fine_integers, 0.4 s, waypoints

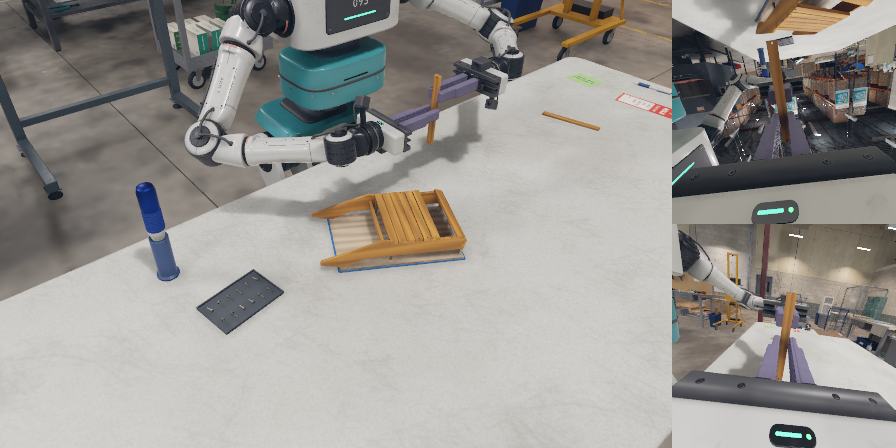R 411 -10 219, 2 100 -1, 100 -2 0, 16. L 411 11 260, 0 -100 0, 100 0 0, 16. Base. Camera 1158 -874 809, -61 48 -63, 62 78 0
41061,-951,21937,-12288,-12034,-12194,1621,41095,1121,25998,12133,12089,-12130,1557,0,0,0

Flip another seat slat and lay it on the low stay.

41054,-956,21933,-12283,-12036,-12192,1282,41105,1120,26002,12130,12090,-12125,2857,-26,8,-2
